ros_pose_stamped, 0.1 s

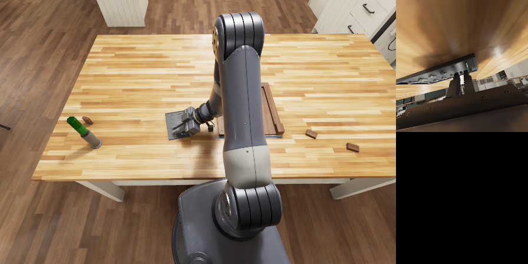R 452 144 778, 8 78 -62, -99 10 0, 11. Base. Camera 7 139 1481, 50 -11 -86, -22 -98 0
pose: {position: {x: 0.4519, y: 0.1439, z: 0.7783}, orientation: {x: -0.602, y: 0.668, z: 0.292, w: 0.325}}
gripper: {position: 0.0110}
base: {forward: 0.0000, left: 0.0000, turn_left: 0.000}

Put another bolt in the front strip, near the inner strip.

pose: {position: {x: 0.4516, y: 0.1444, z: 0.7777}, orientation: {x: -0.602, y: 0.668, z: 0.292, w: 0.325}}
gripper: {position: 0.0000}
